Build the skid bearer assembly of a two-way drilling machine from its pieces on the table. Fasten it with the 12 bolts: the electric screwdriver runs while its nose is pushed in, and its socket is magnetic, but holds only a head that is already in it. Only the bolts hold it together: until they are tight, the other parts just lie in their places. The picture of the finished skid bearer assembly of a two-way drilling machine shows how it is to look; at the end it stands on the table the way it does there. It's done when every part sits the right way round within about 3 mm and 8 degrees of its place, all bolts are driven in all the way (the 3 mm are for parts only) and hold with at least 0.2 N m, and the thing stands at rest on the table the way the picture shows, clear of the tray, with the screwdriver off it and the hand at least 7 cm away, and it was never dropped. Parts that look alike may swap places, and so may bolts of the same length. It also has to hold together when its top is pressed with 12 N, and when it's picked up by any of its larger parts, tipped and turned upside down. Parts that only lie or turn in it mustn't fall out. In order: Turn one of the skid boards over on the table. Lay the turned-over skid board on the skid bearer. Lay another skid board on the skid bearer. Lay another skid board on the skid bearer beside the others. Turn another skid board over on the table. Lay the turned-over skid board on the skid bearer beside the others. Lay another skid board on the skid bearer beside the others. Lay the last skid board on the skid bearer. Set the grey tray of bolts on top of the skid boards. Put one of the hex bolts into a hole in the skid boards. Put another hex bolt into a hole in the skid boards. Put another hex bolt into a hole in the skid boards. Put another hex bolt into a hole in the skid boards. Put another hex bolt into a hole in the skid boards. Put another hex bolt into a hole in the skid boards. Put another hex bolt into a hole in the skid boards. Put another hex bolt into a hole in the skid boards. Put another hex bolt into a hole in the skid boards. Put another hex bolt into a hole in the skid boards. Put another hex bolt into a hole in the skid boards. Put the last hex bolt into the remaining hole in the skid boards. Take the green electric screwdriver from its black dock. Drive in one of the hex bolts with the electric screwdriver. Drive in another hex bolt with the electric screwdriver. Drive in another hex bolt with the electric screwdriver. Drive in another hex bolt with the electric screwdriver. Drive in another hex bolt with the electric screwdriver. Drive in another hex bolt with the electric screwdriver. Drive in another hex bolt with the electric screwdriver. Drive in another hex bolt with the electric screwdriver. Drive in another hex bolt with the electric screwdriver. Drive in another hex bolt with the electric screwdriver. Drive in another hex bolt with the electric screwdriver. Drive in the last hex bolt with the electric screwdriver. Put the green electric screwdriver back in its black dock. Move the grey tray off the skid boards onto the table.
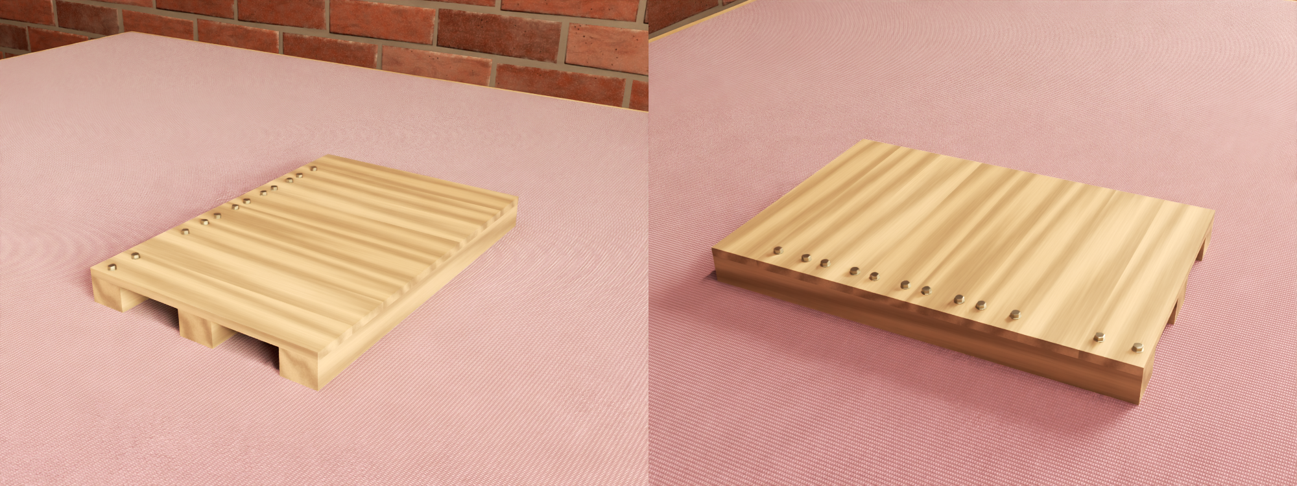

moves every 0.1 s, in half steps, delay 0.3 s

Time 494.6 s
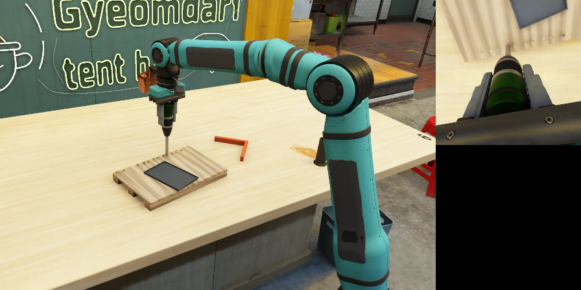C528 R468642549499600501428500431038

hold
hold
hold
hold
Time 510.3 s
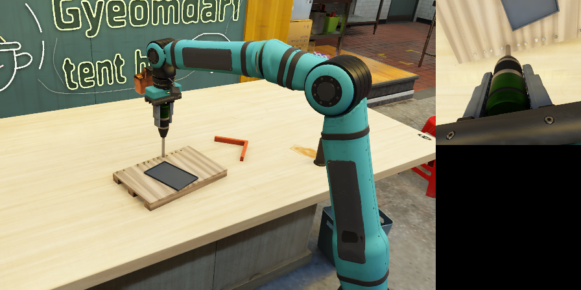C528 R465642546499600501428500431038

hold
hold
hold
hold
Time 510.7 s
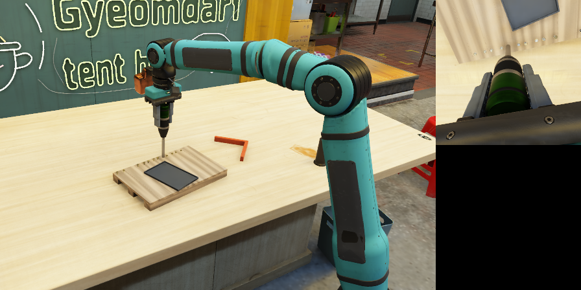C528 R465642546499600501428500430038

hold
hold
hold
hold
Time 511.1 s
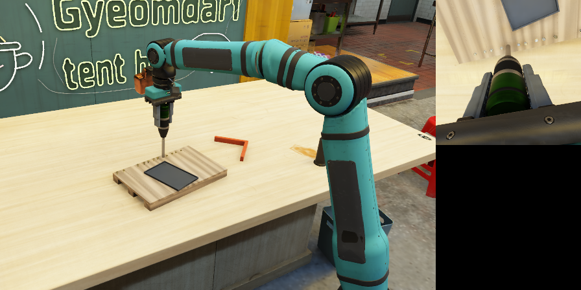C528 R465642546499600501428500431038

hold
hold
hold
hold
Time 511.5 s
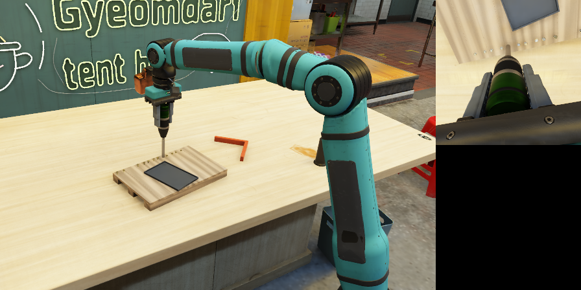C528 R465642546499600501428500431038

hold
hold
hold
hold
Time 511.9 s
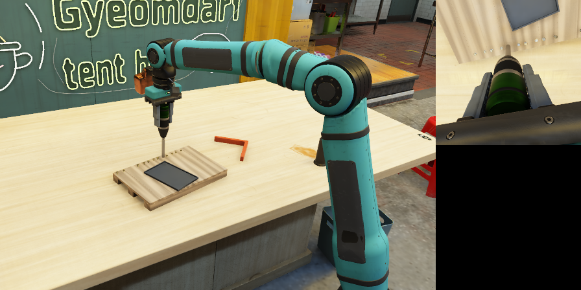C528 R465642546499600501428500431038

R502502499
R501498498
R500490500
R500482500
